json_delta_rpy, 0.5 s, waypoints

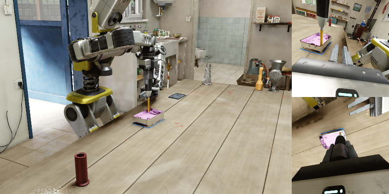R 309 13 202, 1 0 -100, 15 99 0, 36. L 232 91 86, 0 -100 -6, -100 0 -1, 14. Base. Camera 967 -1302 553, -44 85 -29, 89 46 1

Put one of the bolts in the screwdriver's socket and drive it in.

{"right": {"position": {"x": -1.0, "y": 1.0, "z": -2.1}, "rotation": {"roll": 0.8, "pitch": 0.9, "yaw": 0.0}, "grip": 0.24}, "left": {"position": {"x": 0.1, "y": 0.1, "z": -0.1}, "rotation": {"roll": -0.1, "pitch": 0.0, "yaw": 0.0}}}
